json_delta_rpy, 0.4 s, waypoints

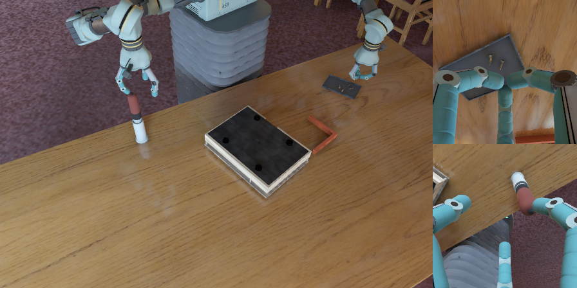R 277 -533 273, 1 0 -100, -96 -27 -1, 83, tips 0 -55 147, 40 23 147, -40 23 147. L 567 311 69, 0 0 -100, 92 39 0, 6, tips 0 11 132, 9 -5 131, -9 -5 132. Base. Camera 1080 -875 1002, -49 40 -77, 62 78 1

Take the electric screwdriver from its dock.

{"right": {"position": {"x": -31.5, "y": -25.7, "z": -5.2}, "rotation": {"roll": -0.3, "pitch": 0.3, "yaw": 0.2}, "grip": 0.41, "thumb": {"thumb_x": 0.0, "thumb_y": 16.4, "thumb_z": 0.0}, "index": {"index_x": -9.5, "index_y": -5.5, "index_z": 0.0}, "middle": {"middle_x": 10.0, "middle_y": -5.5, "middle_z": 0.0}}, "left": {"position": {"x": -10.1, "y": -17.9, "z": -10.4}, "rotation": {"roll": -0.2, "pitch": 0.0, "yaw": -3.6}, "grip": 0.06, "thumb": {"thumb_x": 0.0, "thumb_y": 1.3, "thumb_z": 0.8}, "index": {"index_x": 1.9, "index_y": -1.0, "index_z": 1.1}, "middle": {"middle_x": -1.9, "middle_y": -1.0, "middle_z": 1.1}}, "base": {"forward": 0.0, "left": 0.1, "turn_left": 0.0}}
